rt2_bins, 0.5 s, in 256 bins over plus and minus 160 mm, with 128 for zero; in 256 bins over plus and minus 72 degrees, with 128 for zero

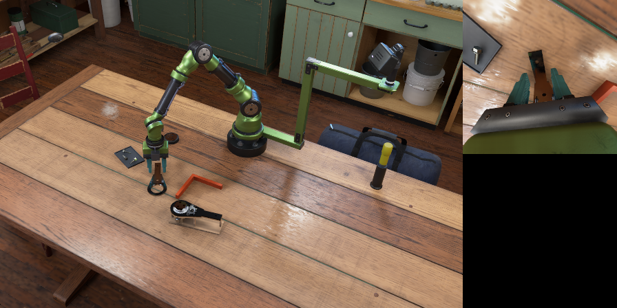R 335 -224 20, 0 0 -100, -57 82 0, 44. Camera 1486 705 1348, -67 -35 -65, -49 87 3

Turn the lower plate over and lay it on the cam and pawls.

0 103 111 152 129 128 128 135
